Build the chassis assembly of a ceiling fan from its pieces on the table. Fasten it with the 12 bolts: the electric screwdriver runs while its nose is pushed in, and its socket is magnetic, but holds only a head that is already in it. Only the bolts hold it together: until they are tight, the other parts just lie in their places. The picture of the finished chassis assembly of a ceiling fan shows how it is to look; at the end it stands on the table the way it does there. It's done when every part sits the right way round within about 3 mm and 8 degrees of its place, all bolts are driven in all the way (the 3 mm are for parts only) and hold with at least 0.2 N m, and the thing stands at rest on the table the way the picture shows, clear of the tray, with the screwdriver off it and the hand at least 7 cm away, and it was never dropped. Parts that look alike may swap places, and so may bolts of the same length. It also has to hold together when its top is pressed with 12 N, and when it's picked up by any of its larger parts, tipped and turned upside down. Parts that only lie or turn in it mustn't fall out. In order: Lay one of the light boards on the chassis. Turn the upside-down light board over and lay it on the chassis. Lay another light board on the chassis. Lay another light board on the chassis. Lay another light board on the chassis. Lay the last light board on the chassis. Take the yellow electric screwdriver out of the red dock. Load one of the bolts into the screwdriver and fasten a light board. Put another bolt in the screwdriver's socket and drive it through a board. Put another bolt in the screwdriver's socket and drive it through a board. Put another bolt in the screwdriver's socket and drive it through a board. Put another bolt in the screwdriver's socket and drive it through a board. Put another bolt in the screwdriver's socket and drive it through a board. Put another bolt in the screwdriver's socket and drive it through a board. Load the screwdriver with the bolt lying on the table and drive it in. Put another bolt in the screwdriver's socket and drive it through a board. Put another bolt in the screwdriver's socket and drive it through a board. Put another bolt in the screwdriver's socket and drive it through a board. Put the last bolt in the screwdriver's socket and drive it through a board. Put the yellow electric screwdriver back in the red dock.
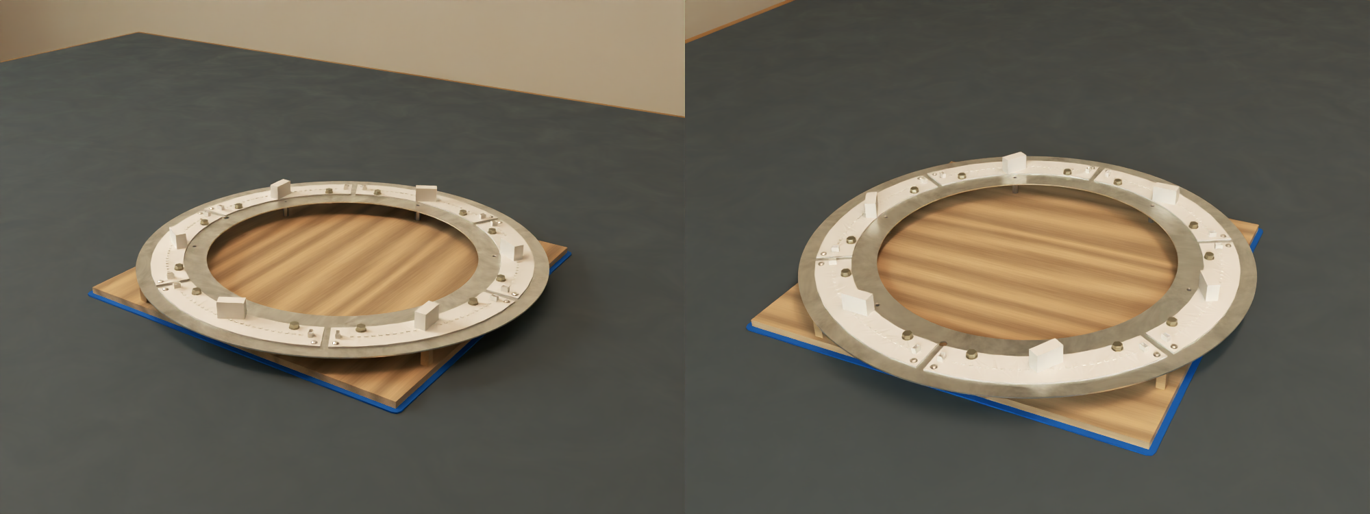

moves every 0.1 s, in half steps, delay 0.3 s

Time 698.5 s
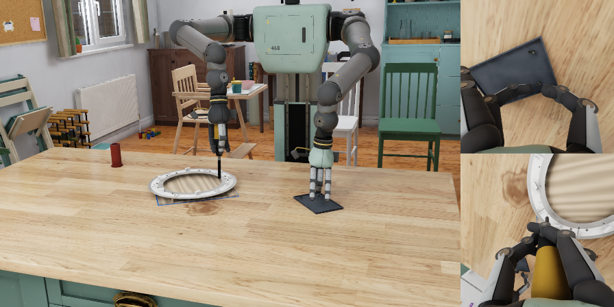C516 R488617658500596470476529593021t500497643i523494641m500536647r477490640e455526742 L565649640490599500510501600012t500516629i523397629m500486631r477397629e614550695

hold
hold
hold
hold
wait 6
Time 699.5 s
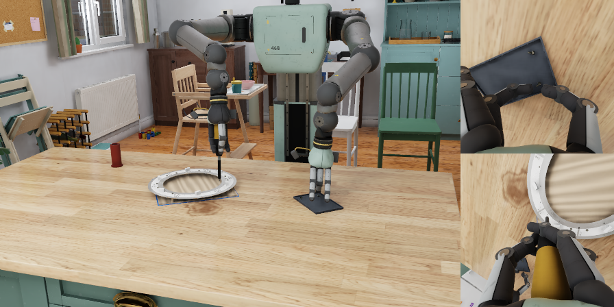C516 R488617658500596470476529593021t500497643i523494641m500536647r477490640e455526742 L565649640490599500510501600012t500516629i523397629m500486630r477397629e614551695

hold
hold
hold
hold
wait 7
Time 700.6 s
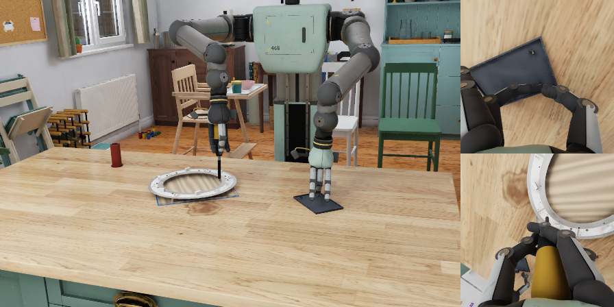C516 R488617658500596470476529593021t500497643i523494641m500536647r477490640e455526742 L565649640490599500510501600012t500516629i523397629m500486631r477397629e614550695

hold
hold
hold
hold
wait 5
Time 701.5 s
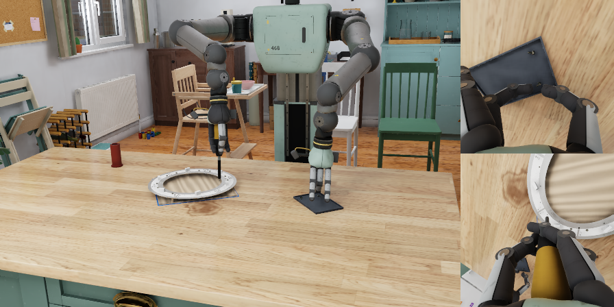C516 R488617658500596470476529593021t500497643i523494641m500536647r477490640e455526742 L565649640490599500510501600012t500516629i523397629m500486631r477397629e614550695

hold
hold
hold
Ri500498499
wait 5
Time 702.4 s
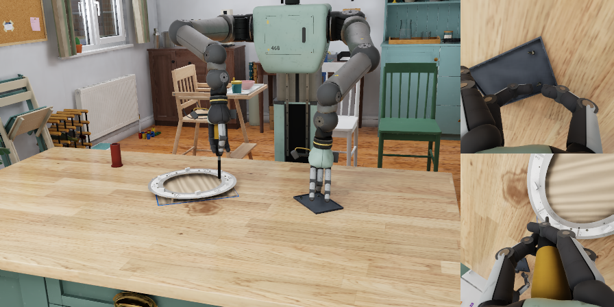C516 R488617658500596470476529593021t500497643i523494641m500536647r477490640e455526742 L565649640490599500510501600012t500516629i523397629m500486631r477397629e614550695

R500500500 L503500505500498500500
R500506500 L507506504500496500500
R502514499 L512514503500494500500
R501518496 L514520503500492500500
R500518498 L511520505
R500514498 L507516504
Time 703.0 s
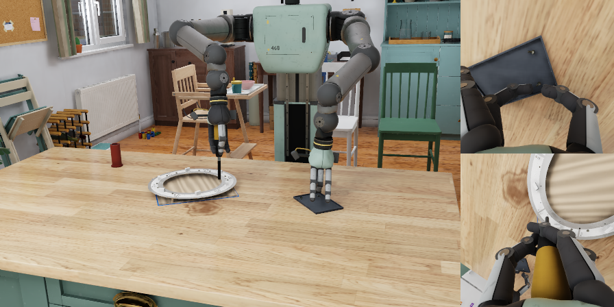C516 R488619658500596470476529593021t500497643i523494641m500536647r477490640e455527742 L566650640490599500507500600012t500516629i523397629m500486631r477397629e614552695

R502508500 L503510503498498500500
R501504502 L501506504
R500504502 L501504504500500500500t500496500m500504500
R500504502 Lt500495500m500505500
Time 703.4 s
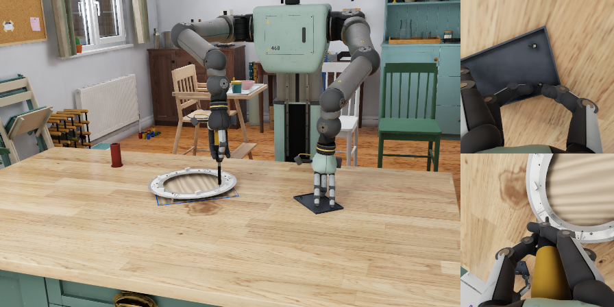C516 R488623657500596471476529593021t500497643i523494641m500536647r477490640e456529741 L568654639490599500504501600012t500516629i523397629m500486631r477397629e614554696

Lm500505500
Lt500496500m500505500
Lt500496500m500505500
Lm500505500
